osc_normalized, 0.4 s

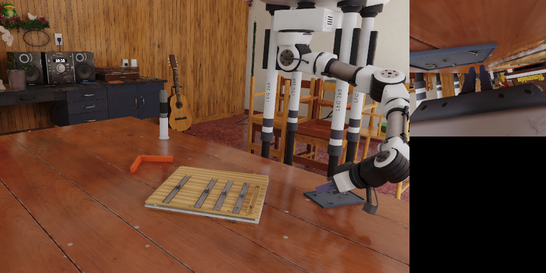R 571 268 37, -25 -78 -58, 95 -30 0, 11. Base. Camera 1497 557 439, -76 -60 -27, -62 78 2

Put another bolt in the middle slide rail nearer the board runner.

[-0.033, -0.092, -0.109, 0.000, -0.001, -0.007, 0.80, 0.000, 0.000, 0.000]
